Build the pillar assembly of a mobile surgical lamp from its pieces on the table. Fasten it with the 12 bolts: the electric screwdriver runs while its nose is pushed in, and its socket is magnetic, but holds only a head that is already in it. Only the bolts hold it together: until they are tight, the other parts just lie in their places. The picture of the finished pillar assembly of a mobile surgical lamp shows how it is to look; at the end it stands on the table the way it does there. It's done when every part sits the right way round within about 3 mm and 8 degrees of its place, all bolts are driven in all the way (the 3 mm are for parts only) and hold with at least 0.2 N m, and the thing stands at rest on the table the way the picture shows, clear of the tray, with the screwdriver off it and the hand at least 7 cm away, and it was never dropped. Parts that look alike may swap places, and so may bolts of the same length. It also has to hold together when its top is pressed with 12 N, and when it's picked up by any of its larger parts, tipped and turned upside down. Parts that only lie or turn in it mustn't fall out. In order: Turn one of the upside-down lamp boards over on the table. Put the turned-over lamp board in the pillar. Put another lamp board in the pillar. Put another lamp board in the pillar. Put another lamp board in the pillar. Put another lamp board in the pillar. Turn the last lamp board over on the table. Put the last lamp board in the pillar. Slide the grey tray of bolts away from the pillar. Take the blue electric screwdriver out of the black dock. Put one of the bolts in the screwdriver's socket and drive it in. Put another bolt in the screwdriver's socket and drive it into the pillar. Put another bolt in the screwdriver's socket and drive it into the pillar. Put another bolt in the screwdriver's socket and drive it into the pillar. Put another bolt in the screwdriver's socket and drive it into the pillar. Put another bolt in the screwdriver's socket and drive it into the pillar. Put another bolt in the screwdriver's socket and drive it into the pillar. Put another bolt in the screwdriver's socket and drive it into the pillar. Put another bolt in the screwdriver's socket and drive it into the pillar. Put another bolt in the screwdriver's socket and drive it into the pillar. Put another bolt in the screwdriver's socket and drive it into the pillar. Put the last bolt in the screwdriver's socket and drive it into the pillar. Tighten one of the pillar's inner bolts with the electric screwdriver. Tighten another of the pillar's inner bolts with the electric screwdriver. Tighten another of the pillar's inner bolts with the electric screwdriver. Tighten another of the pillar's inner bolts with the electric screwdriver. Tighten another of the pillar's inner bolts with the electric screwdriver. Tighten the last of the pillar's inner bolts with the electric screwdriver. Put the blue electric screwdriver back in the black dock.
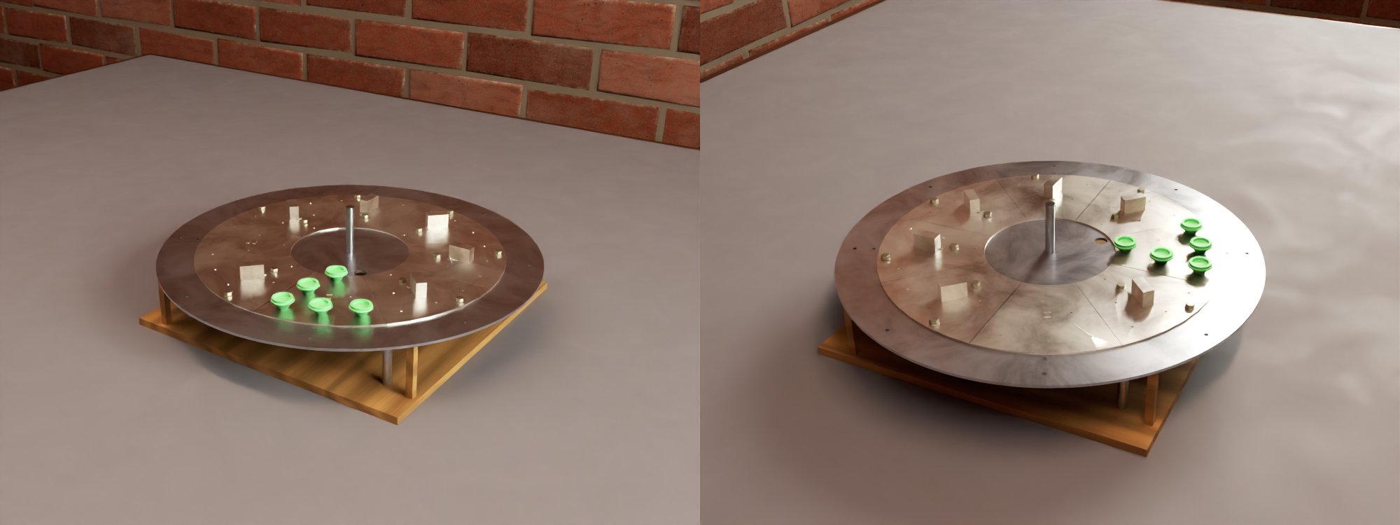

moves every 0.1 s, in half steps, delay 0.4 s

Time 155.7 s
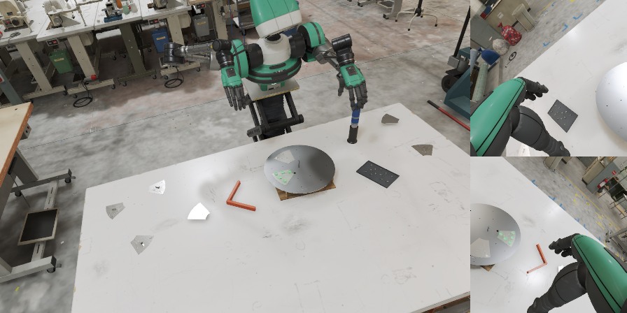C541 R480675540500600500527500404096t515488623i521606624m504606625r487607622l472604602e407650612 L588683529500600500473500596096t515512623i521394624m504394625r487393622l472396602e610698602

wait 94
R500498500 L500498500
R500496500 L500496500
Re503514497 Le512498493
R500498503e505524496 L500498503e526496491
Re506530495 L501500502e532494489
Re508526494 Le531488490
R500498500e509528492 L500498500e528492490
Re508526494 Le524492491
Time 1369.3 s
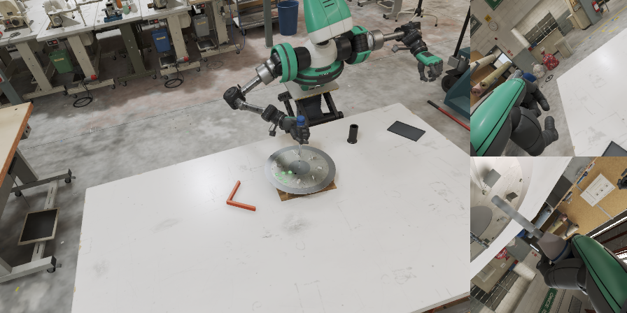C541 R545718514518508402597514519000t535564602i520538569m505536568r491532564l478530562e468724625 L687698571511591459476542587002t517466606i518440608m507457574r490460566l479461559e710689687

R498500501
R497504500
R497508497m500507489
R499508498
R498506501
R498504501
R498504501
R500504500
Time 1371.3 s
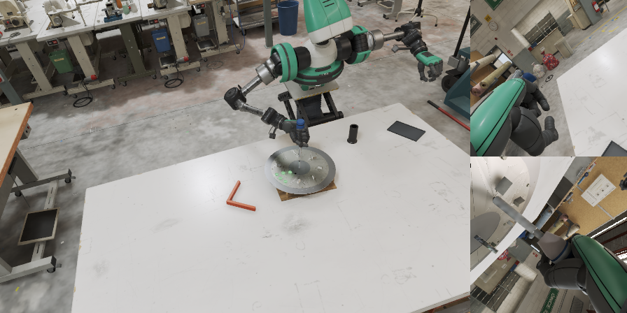C541 R544722513518509402597513519000t535564603i520537569m506536568r491532564l478530562e469726625 L687698571511591459476542587002t517466606i518440608m507457574r490460566l479461559e710689687

R498496501
R498498501
Rr499510492
Rm499507489
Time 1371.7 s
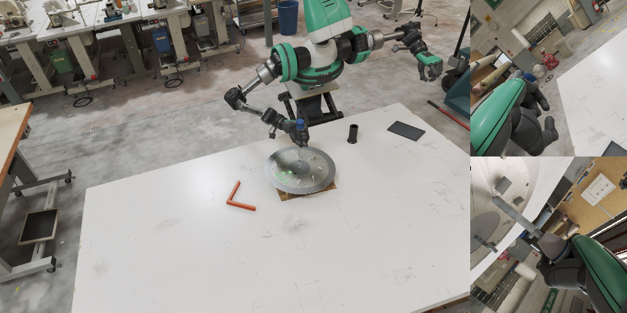C541 R544722513518509402597513519000t535564602i520538569m506536568r491532564l478530562e469726625 L687698571511591459476542587002t517466606i518440608m507457574r490460566l479461559e710689687

hold
hold
hold
Rm500507489
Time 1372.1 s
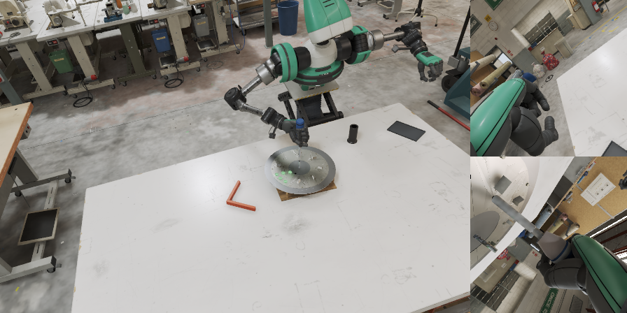C541 R544722513518508402597513519000t535564602i520538569m506536568r491532564l478530562e469726626 L687698571511591459476542587002t517466606i518440608m507457574r490460566l479461559e710689687

R500502500
R500506500
R500510500
R500514497
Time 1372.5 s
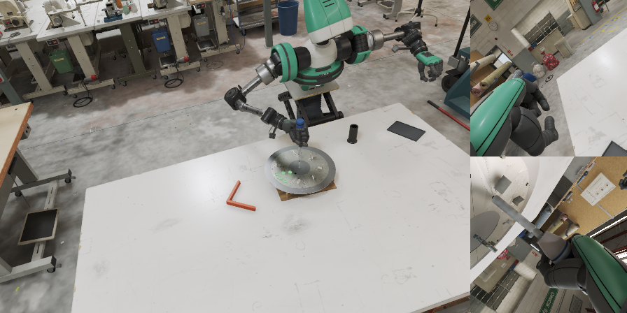C541 R544722513518508402597513519000t535564602i520538569m505536568r491532564l478530562e469726626 L687698571511591459476542587002t517466606i518440608m507457574r490460566l479461559e710689687

R500512497
R499510498
R500510500
hold
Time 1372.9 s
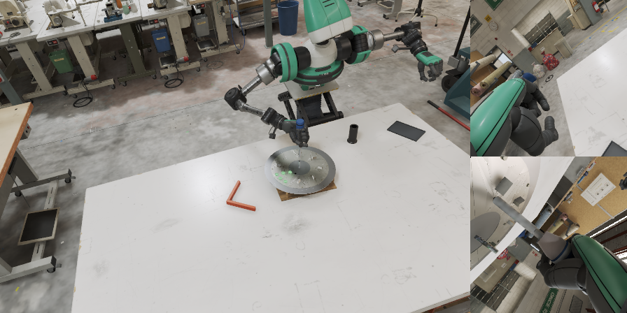C541 R544723513518508402597513519000t535564603i520537569m505536568r491532564l478530562e470726626 L687698571511591459476542587002t517466606i518440608m507457574r490460566l479461559e710689687

Rr499510491
R500510500
hold
R500510500
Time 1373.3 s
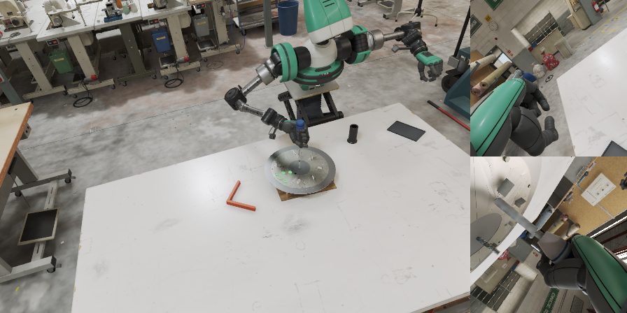C541 R544723513518509402597513519000t535564603i520537569m505536568r491532564l478530562e470726625 L687698571511591459476542587002t517466606i518440608m507457574r490460566l479461559e710689687

hold
R500510500
hold
R500510500m501507489
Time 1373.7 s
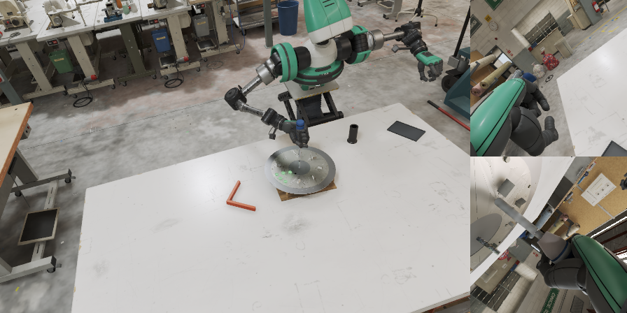C541 R544723513518509402597513519000t535564603i520537569m505536568r491532564l478530562e470726625 L687698571511591459476542587002t517466606i518440608m507457574r490460566l479461559e710689687

hold
hold
Rl501509486
R500510500m500507489
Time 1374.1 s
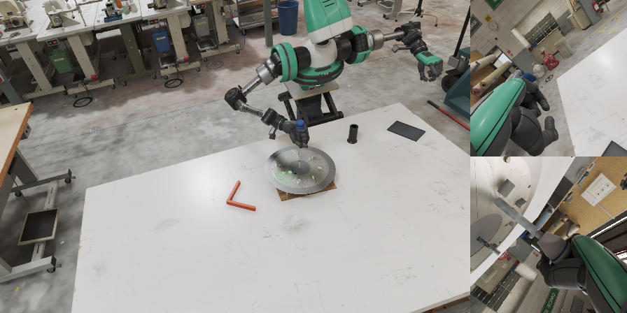C541 R544723513518509402597513519000t535564603i520537569m505536568r491532564l478530562e470726625 L687698571511591459476542587002t517466606i518440608m507457574r490460566l479461559e710689687

hold
hold
hold
hold
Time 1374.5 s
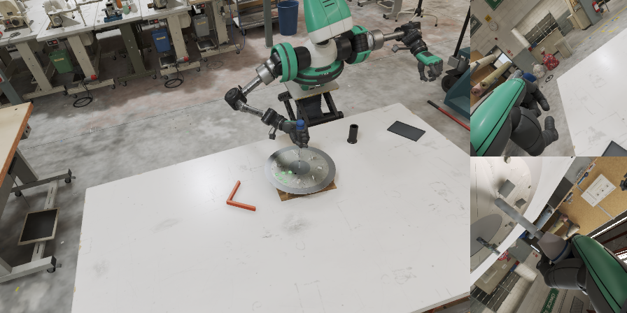C541 R544723513518509402597513519000t535564603i520537569m506536568r491532564l479530562e470727625 L687698571511591459476542587002t517466606i518440608m507457574r490460566l479461559e710689687

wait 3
R508506501496500508500e492486496
R524498506494498521500l500509487
R535496510493498529500e478432474
R537500511494498534500m499507489
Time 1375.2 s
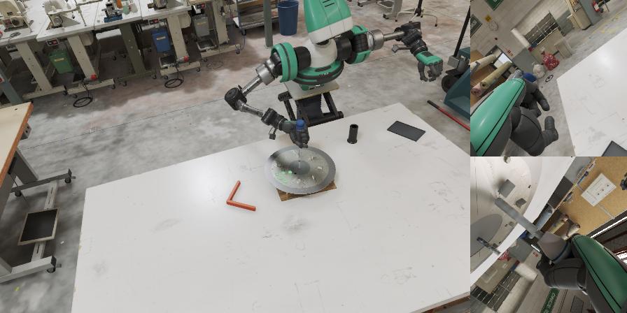C541 R544723513518509402597513519000t535564603i520538569m506536568r491532564l479530562e470726625 L687698571511591459476542587002t517466606i518440608m507457574r490460566l479461559e710689687

R529504510495500528500
R518502506496500517500
R508500504498500510500
R503496503m500507489
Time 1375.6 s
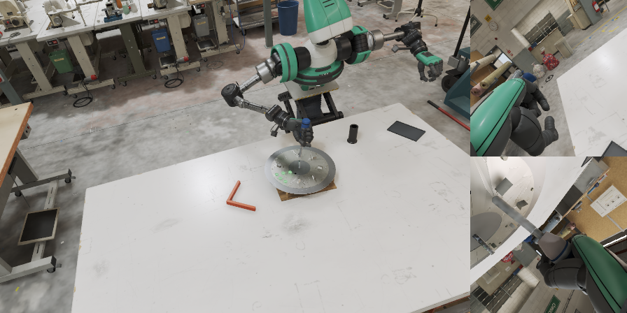C541 R549722514517509402594529519000t535564603i520537569m506536568r491532564l478530562e467718622 L687698571511591459476542587002t517466606i518440608m507457574r490460566l479461559e710689687

R493490501502500493500r498510492
R479480497505500481500
R471468496505500472500
R466466497507500468500
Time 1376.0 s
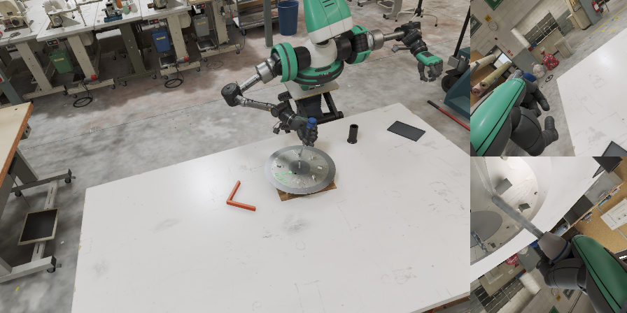C541 R552723515516508402590540518000t535564602i520538569m505536568r491532564l478530562e467715618 L687698571511591459476542587002t517466606i518440608m507457574r490460566l479461559e710689687

R471474496507500474500e501526520
hold
hold
hold
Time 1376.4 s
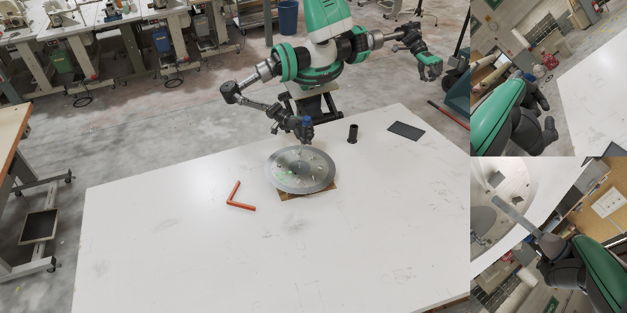C541 R548719514518507402595525519000t535564603i520537569m505536568r491532564l478530562e465713621 L687698571511591459476542587002t517466606i518440608m507457574r490460566l479461559e710689687

hold
R498498501
R502498499r499510491
R514498489502500496500
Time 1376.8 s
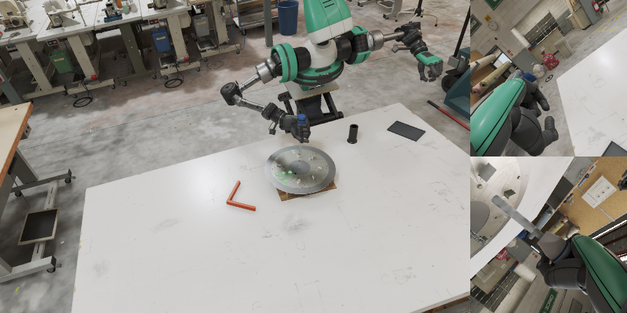C541 R545716513518508402597516519000t535564603i520537569m505536568r491532564l478530562e466716623 L687698571511591459476542587002t517466606i518440608m507457574r490460566l479461559e710689687

R527496480
R536496475502500496500
R541498474
R532504479
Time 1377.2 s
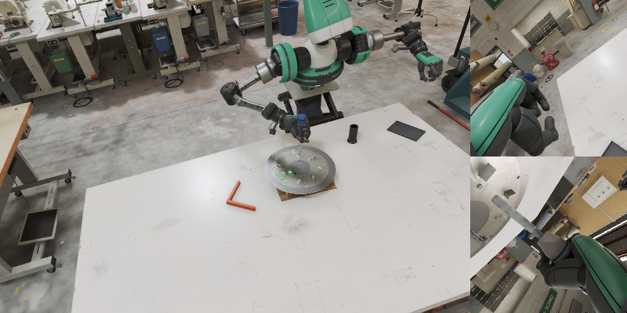C541 R546716513518508402597516519000t535564603i520537569m505536568r491532564l478530562e465716623 L687698571511591459476542587002t517466606i518440608m507457574r490460566l479461559e710689687

R524510488m501507489
R515508496e510512490
hold
hold
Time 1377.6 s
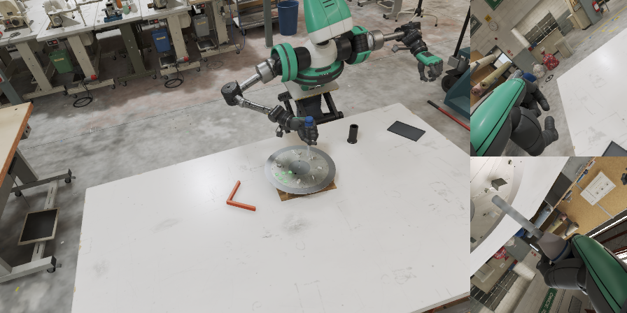C541 R553716507518507402597513519000t535564603i520537569m505536568r491532564l478530562e467712615 L687698571512591459476542587002t517466606i518440608m507457574r490460566l479461559e710689687

Ri500506487m500507489
hold
Rr499510492
hold
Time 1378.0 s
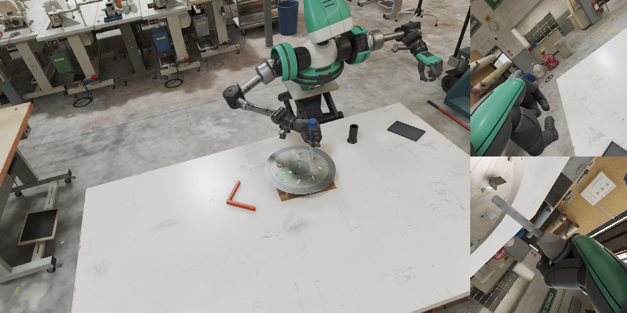C541 R556718506519508402597513519000t535564603i520537569m506536568r491532564l478530562e470715612 L687698571511591459476542587002t517466606i518440608m507457574r490460566l479461559e710689687

hold
hold
Rm499507489
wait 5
Rt499502499m500507489
Ri501506487
R498500501
R500506500
R499510498t499501499
R500510500
R500508500
R500506500r499510491
